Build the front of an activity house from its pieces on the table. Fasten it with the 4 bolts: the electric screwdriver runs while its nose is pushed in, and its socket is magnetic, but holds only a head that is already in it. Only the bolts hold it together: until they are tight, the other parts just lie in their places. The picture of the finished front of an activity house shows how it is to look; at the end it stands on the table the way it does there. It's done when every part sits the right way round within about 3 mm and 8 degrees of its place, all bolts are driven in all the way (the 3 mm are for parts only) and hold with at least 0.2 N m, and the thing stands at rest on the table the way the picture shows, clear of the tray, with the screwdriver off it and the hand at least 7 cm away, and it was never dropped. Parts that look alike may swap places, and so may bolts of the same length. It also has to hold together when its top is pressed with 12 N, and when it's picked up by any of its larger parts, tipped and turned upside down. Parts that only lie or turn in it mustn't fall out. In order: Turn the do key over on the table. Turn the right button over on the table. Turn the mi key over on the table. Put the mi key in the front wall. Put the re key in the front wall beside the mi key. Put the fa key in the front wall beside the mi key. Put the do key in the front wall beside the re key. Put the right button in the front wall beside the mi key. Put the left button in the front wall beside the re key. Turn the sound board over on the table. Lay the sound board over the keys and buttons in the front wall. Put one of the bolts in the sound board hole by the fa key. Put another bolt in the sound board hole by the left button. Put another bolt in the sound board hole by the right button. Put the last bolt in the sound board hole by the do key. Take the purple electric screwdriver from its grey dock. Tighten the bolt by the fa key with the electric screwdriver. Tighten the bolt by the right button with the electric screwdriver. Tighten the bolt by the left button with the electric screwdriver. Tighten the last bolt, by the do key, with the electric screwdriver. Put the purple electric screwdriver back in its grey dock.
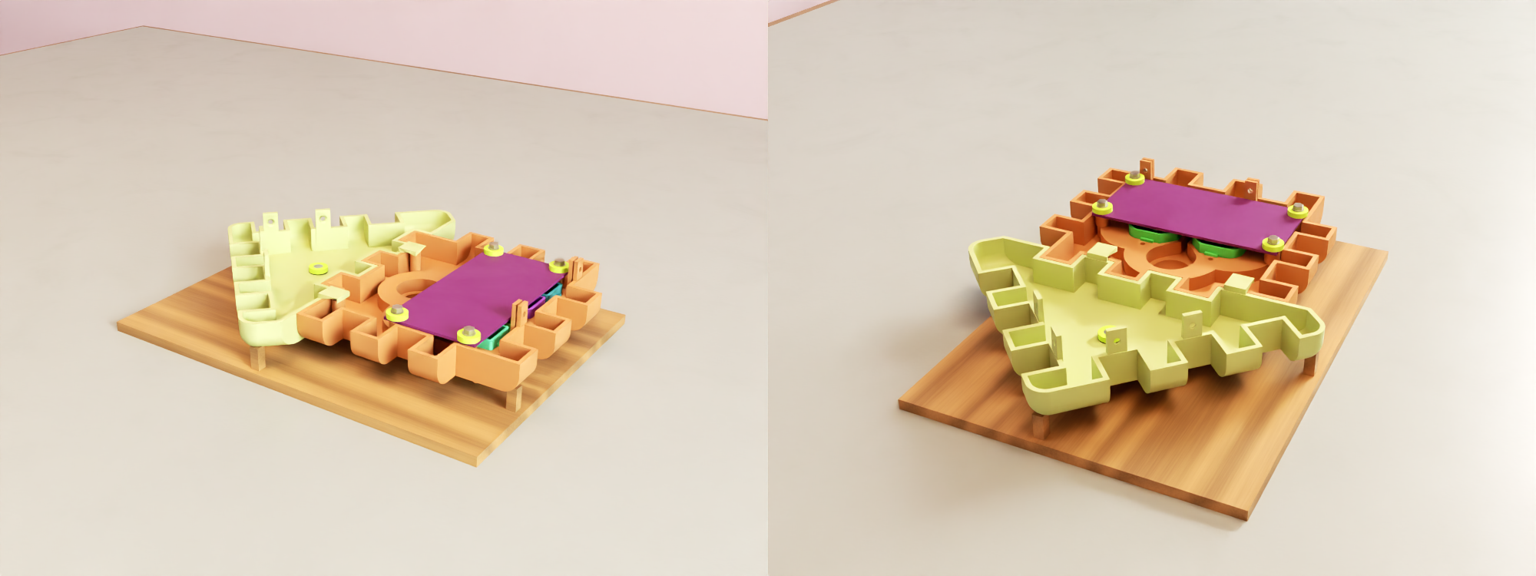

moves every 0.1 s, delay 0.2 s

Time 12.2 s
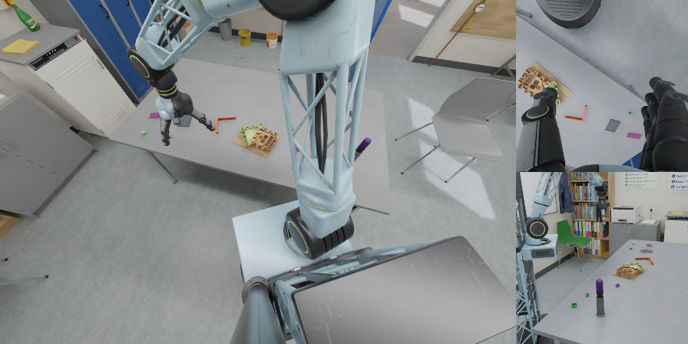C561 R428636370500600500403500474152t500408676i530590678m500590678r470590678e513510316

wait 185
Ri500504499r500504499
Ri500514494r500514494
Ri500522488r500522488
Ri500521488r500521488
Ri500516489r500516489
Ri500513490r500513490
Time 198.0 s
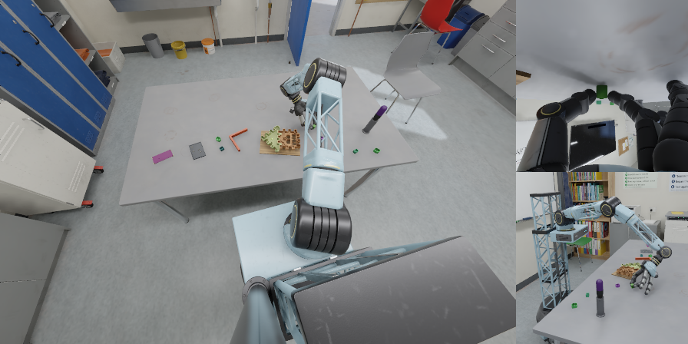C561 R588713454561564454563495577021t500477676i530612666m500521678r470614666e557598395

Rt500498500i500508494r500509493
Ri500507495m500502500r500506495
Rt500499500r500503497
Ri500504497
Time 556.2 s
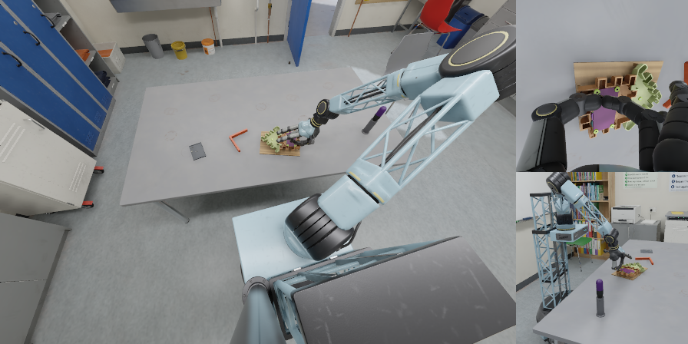C561 R555707410463593503408462508000t500488658i530615664m500509660r470615665e620557341

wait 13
R500501500
hold
R501501500
hold
hold
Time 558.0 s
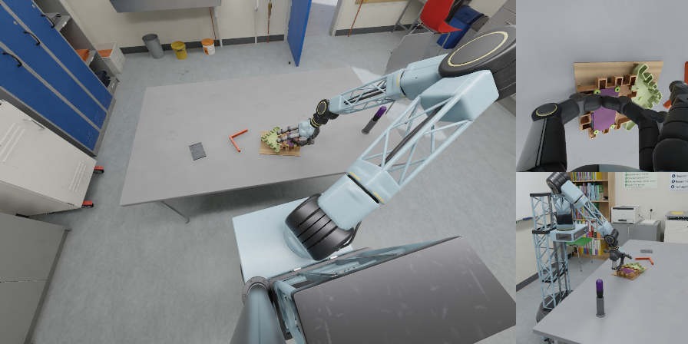C561 R555707410463593503408462508000t500488658i530615664m500509660r470615665e621557342

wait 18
R501500500
hold
hold
hold
hold
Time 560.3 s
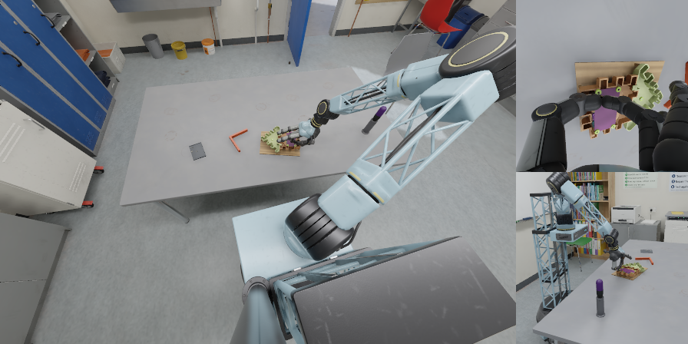C561 R555707410463593503408462508000t500488658i530615664m500509660r470615665e621557341

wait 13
R500502500
R500504500
hold
hold
hold
hold
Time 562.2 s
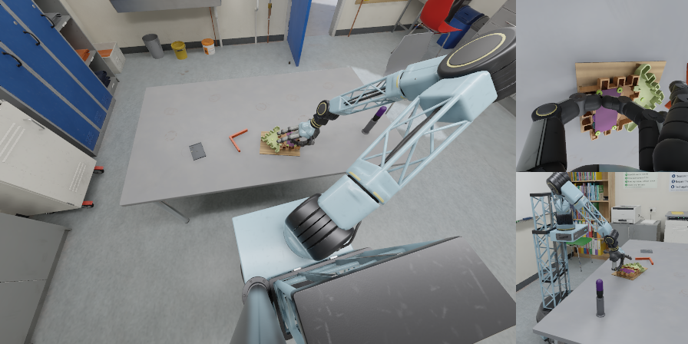C561 R555708410463593503408462508000t500488658i530615664m500509660r470615665e621558342

hold
Rt500501499
hold
hold
hold
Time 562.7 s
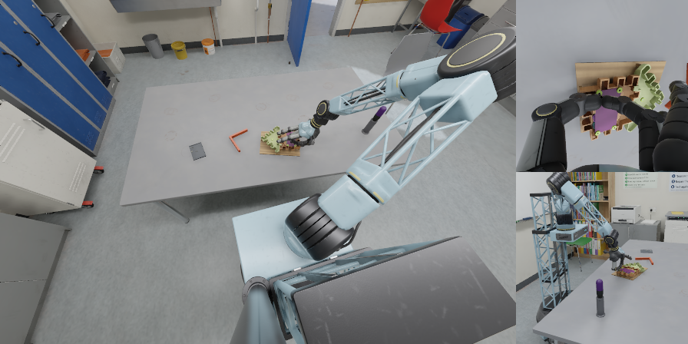C561 R555708410463593503408462508000t500488658i530615664m500509660r470615665e621558342

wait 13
R499501500
hold
R500501500
hold
hold
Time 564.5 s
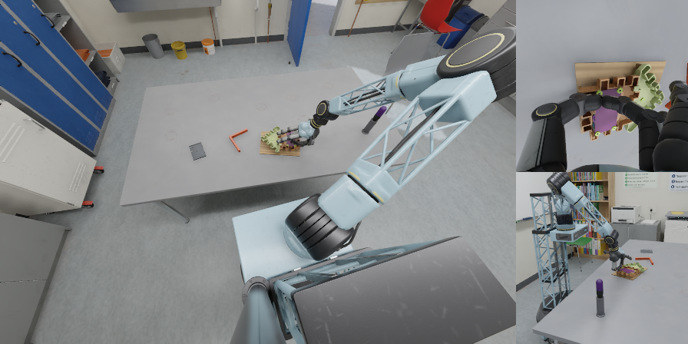C561 R555709410463593503408462508000t500488658i530615664m500508660r470615665e621558342

Ri500501499m500499500r500501499
Rt500501500m500501500
Rt500499500
Rm500502500
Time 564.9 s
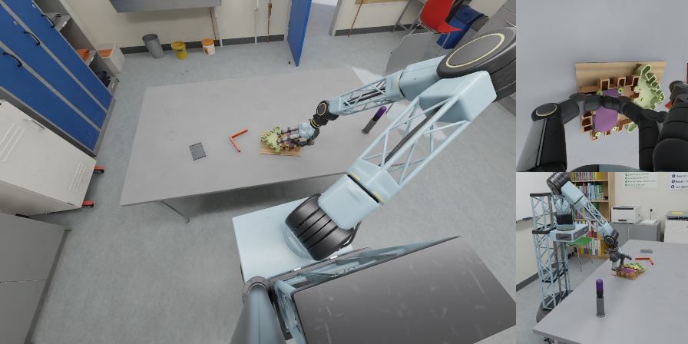C561 R555709410463593503408462508000t500488658i530616664m500509660r470615664e621558342

Rt500497500i500502499m500503500r500502499
Rt500494500i500505497m500506500r500505496
Rt500496500i500506496r500506495
Rt500497500i500505496r500505496
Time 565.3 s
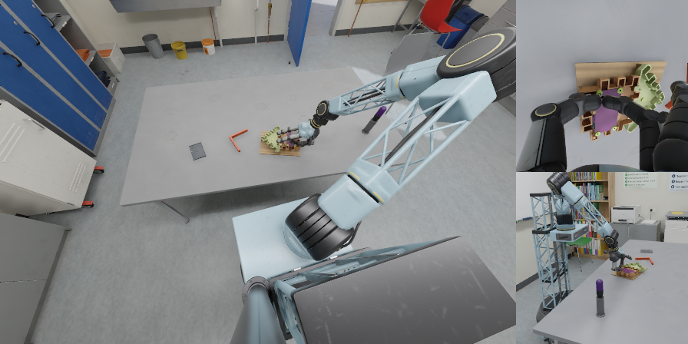C561 R555709410463593503408462508003t500485658i530619662m500512660r470619662e621558342

hold
Ri500502498
Rr500503497
hold
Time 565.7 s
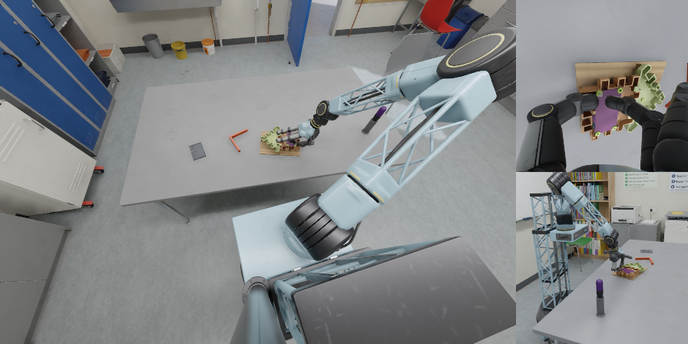C561 R555709410463593503408462508009t500483658i530623659m500515660r470623659e621558342

Ri500503497
R499497500
R499494500
R500491500
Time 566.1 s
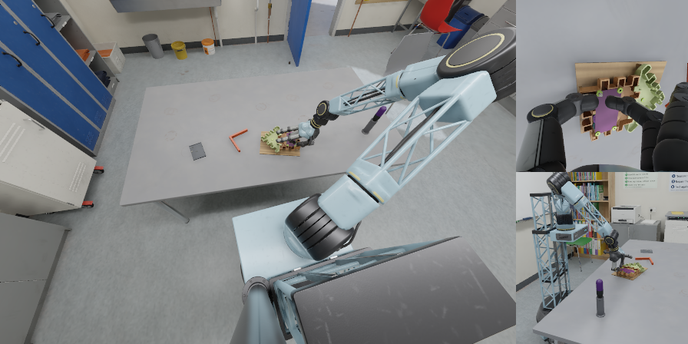C561 R555708410462593503408462508009t500483658i530622659m500515660r470625657e621558342

R501489501
R501487503
R501488504
hold
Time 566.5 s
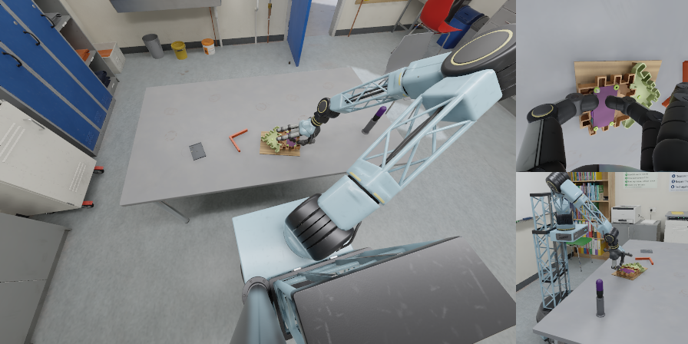C561 R555704411463593503408463508009t500483658i530622659m500515660r470625657e620555340

hold
hold
hold
hold
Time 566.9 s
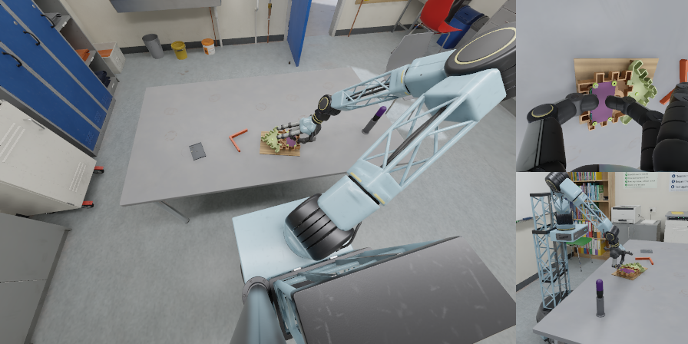C561 R555702412463593503408462508009t500483658i530622659m500515660r470625657e620555339

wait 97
R498500501500501500500i500502498m500499500
R494500503499503500500t500502499i500501499m500496498r500498502
R485501506498506500500t500505498i500498502m500491496r500493506
R474503511497510500500t500508496i500495504m500487493r500493506
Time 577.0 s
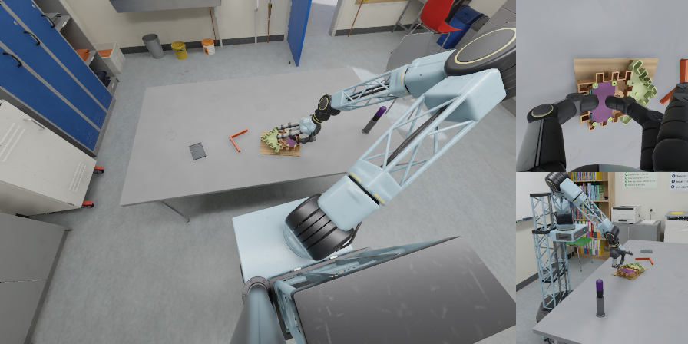C561 R555702412462593503408462509009t500483658i530622659m500515660r470625657e619555340

R464503514495514500500i500492506m500490495r500492506
R457503516494517499500t500498502i500505496m500506504r500505496
R452502516494519499500i500511491m500507504
R450502516495519500500e456494528
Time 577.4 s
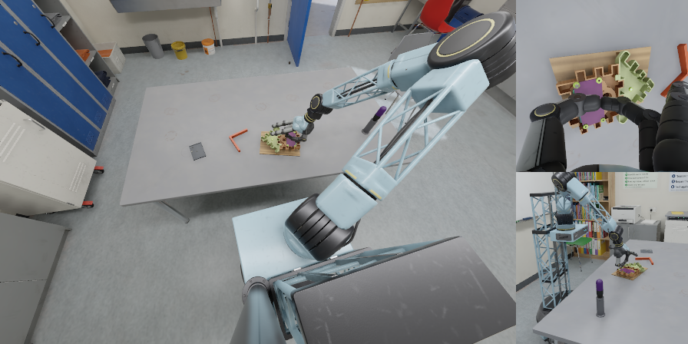C561 R542704417463593504411463527000t500487655i530613667m500506656r470617663e606552351

R450502515495519500500i500505496
R450502512495519500500i500502498
R447501509495518500500
R448502507496517500500
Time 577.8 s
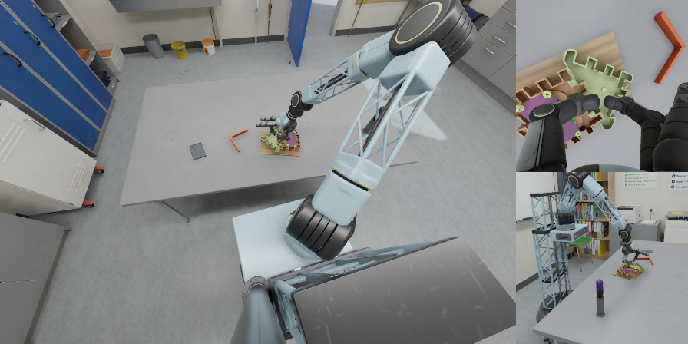C561 R520705424465593506423468555005t500484658i530625657m500513660r470625657e585550363

R449503506496517500500
R448503503496517500500
R448503500496517500500i500503497
R451504498496516500500
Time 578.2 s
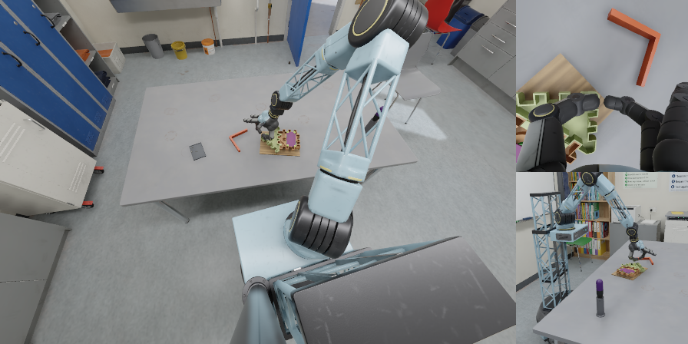C561 R498706427466594508441473576005t500484658i530623659m500513660r470625657e562547370

R454505498496515500500
R454506497497515501500
R452506495497515501500
R452506493497515500500
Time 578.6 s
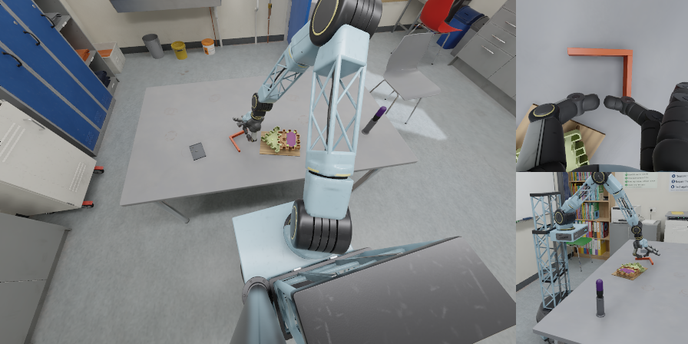C561 R477708427468594509462478590006t500484658i530622659m500513660r470625657e540547372

R451505492497515500500
R453505490497515501500
R456506489497515501500
R456506487497515501500
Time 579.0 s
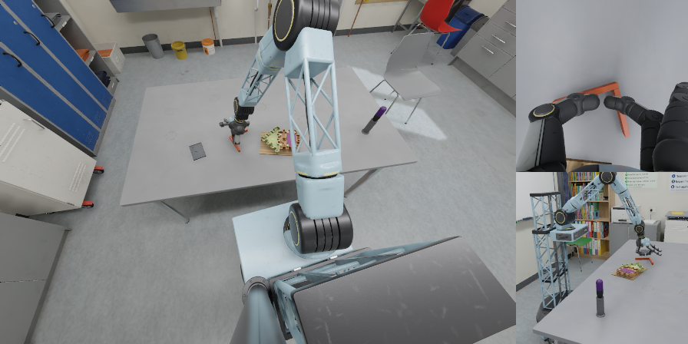C561 R456711424470595511484483597006t500484658i530622659m500513660r470625657e517548370

R454506484497514501500
R454506483497514501500
R455505483497515501500
R454504481497515501500
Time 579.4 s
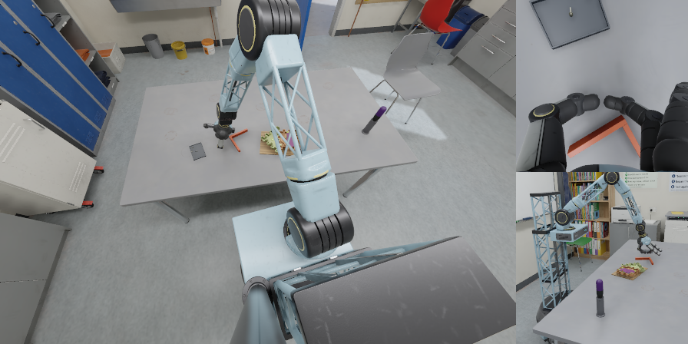C561 R436714418471595513507489599006t500484658i530622659m500513660r470625657e497550365

R453504480497515501500
R457505481498513501500
R464505482499511501500
R475503487499508501500
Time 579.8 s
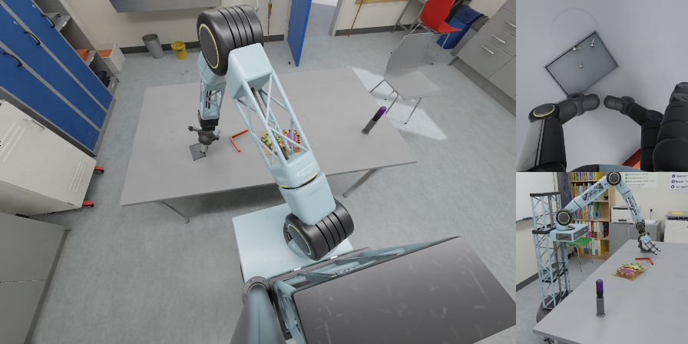C561 R416716410472595514529494595006t500484658i530622659m500513660r470625657e476553355

R485501492499505500500
R494501498
R498500499
hold
